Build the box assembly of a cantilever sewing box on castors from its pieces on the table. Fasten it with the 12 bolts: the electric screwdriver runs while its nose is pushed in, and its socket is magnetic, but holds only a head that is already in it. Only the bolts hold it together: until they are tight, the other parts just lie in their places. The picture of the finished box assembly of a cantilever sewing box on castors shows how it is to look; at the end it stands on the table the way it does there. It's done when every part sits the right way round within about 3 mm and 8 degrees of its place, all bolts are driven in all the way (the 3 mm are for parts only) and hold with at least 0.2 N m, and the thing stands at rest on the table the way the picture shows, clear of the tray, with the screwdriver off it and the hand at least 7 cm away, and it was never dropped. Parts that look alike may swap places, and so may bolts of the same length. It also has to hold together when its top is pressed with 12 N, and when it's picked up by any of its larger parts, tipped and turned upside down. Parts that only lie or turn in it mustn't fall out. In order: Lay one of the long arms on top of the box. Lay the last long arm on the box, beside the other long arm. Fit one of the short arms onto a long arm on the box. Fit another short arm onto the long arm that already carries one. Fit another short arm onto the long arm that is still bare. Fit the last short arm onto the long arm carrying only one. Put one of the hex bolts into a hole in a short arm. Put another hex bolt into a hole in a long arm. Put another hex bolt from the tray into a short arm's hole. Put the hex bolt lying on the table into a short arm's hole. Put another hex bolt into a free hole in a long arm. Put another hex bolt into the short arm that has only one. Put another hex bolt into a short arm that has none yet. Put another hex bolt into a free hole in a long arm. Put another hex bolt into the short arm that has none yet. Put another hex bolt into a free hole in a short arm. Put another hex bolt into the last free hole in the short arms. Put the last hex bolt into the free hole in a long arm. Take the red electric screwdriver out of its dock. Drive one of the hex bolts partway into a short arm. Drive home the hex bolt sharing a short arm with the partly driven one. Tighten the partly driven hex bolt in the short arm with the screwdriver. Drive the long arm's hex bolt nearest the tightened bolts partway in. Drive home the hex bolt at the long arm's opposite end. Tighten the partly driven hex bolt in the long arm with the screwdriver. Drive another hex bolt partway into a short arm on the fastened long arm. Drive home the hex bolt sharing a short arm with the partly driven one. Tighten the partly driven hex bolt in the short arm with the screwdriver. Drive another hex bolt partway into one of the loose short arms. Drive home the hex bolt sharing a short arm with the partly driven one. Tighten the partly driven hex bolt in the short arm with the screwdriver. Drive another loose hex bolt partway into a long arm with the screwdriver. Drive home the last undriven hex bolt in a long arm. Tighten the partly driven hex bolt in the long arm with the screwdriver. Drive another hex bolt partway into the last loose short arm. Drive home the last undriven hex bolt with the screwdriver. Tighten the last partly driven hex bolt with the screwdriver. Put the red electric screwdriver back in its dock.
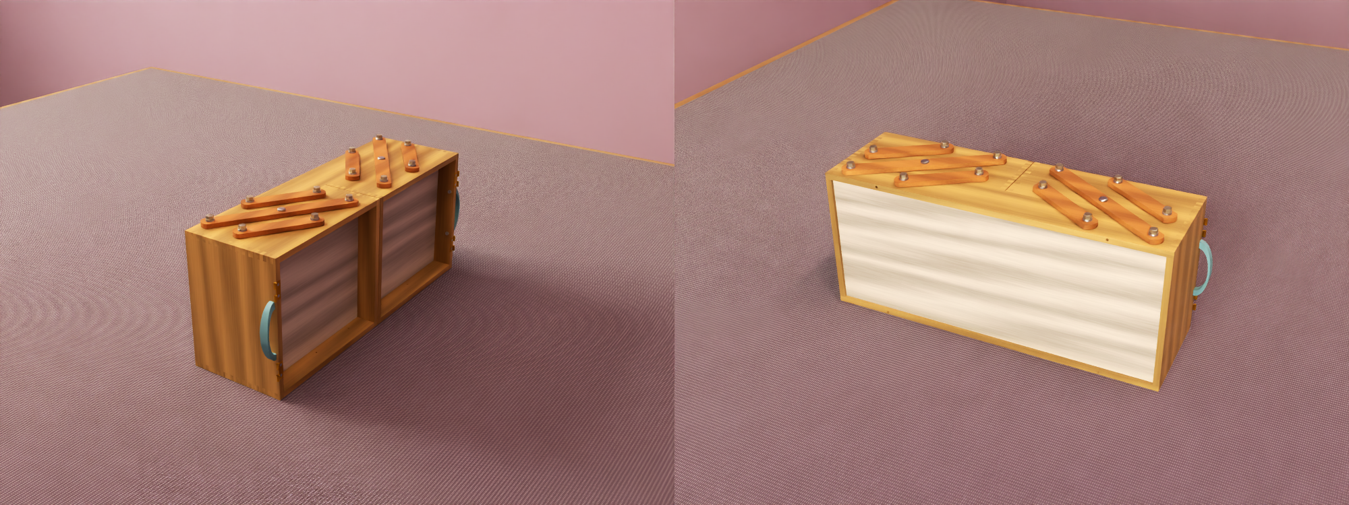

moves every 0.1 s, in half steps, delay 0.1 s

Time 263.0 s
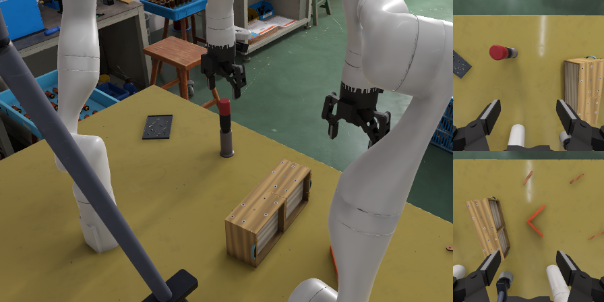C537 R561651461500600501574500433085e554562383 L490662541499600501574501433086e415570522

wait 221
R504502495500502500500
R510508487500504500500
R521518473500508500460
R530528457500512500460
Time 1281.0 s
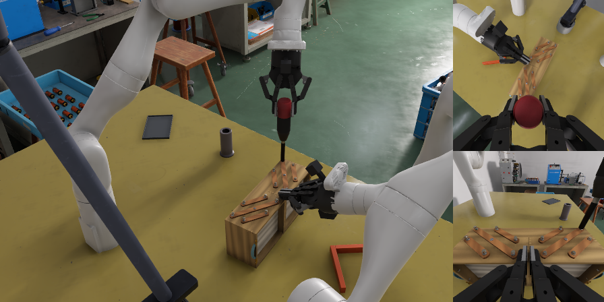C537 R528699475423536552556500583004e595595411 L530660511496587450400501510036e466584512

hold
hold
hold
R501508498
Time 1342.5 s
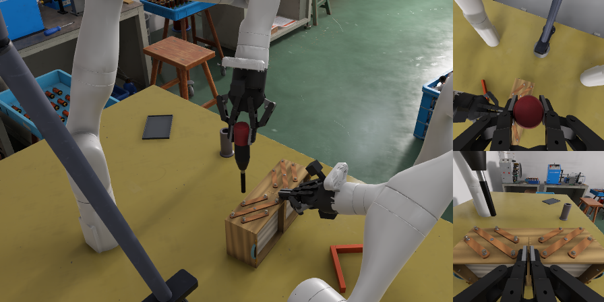C537 R528699475423536552556500583004e594595411 L502651470486587452405501530036e440564489

hold
hold
hold
hold
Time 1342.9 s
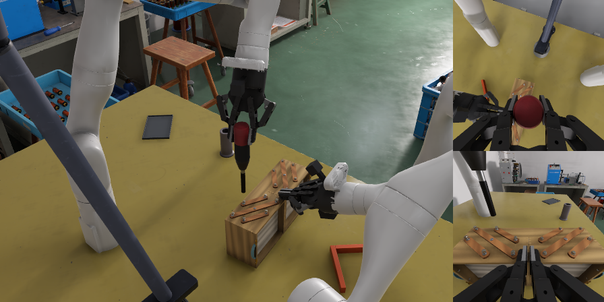C537 R528699475423536552556500583003e594595411 L502651470486587452405501530036e440564489

hold
hold
hold
hold
hold
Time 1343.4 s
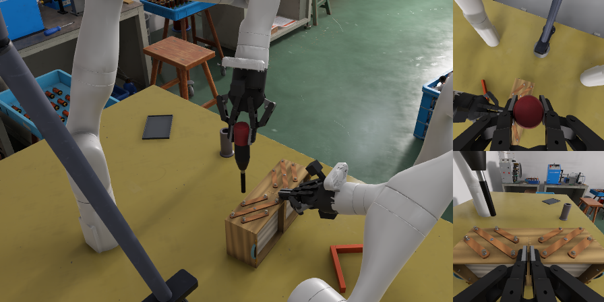C537 R528699475423536552556500583004e594595411 L502651470486587452405501530036e440564489

L500498500500496500500
L500496500500492500500
L500496500500484500500
L501496498500478500500
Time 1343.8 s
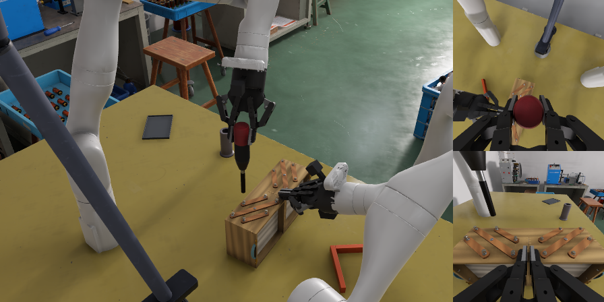C537 R528699475423536552556500583004e594595411 L502651470487587452404501528036e439563489

L503498500500474500500
L503496500500474500500
L503498500500474500500
L501498498500480500500
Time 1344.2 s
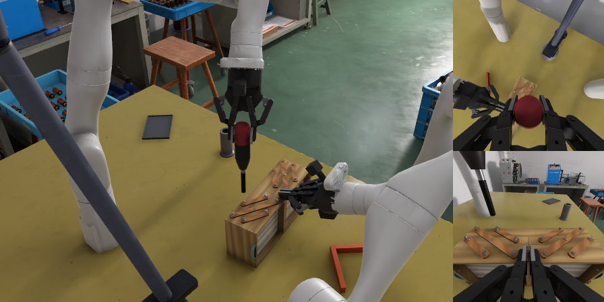C537 R528699475423536552556500583004e595595411 L503651469496586450401501511036e434562487

L502498501500486500500
L502498501500492500500
hold
hold
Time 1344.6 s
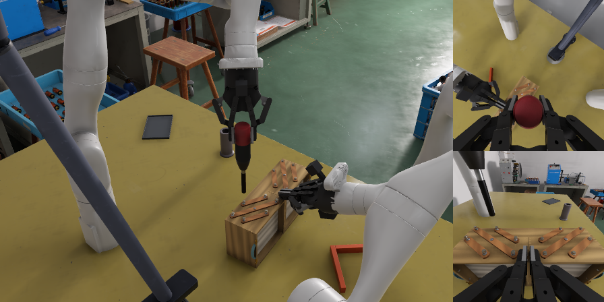C537 R528699475423536552556500583004e595595411 L503650469501586450400501499036e431561486

hold
hold
hold
hold
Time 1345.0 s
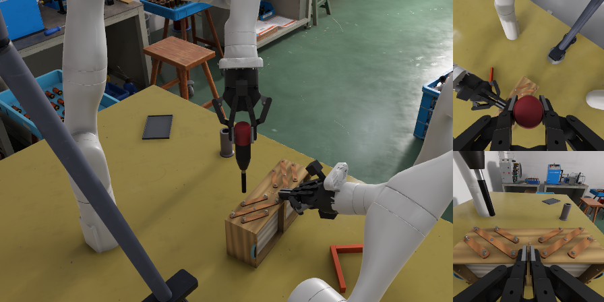C537 R528699475423536552556500583004e594595411 L503650469501587450400501499036e431561486

hold
hold
R500508497
hold
R501506498
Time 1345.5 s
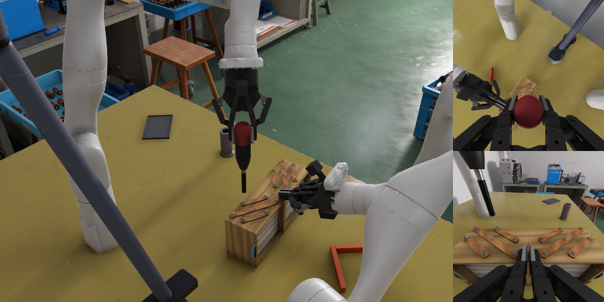C537 R528699475423536552556500583003e594595411 L503650469501587450400501499036e431561486

R500508497
hold
hold
hold
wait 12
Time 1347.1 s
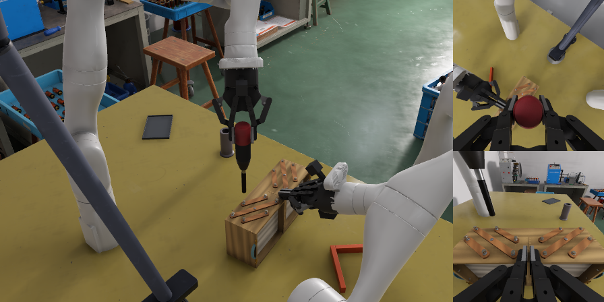C537 R528699475423536552556500583004e594595411 L503650469501587450400501499036e431561486

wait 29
L500500500
L500504500
L500510500
L500514500
L500514500
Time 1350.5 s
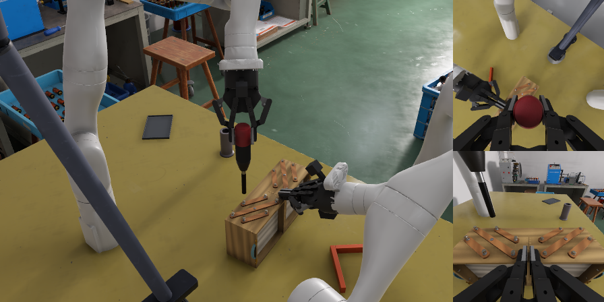C537 R528699475423536552556500583004e594595411 L503652469501587450400501499036e431561486

L499512502
L499512502
L502512501
L500512500
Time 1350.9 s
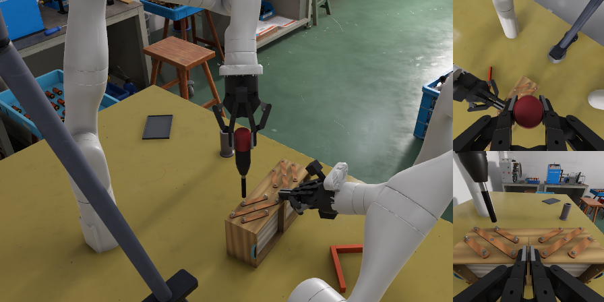C537 R528699475423536552556500583004e594595411 L503655469501587450400501499036e432561486

L500512500
L500510500
R500510497 L502506501
hold
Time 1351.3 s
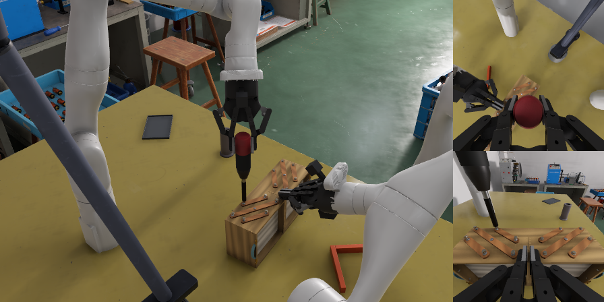C537 R528699475423536552556500583004e594595411 L503658469501586450400501499036e433561487

hold
hold
hold
hold
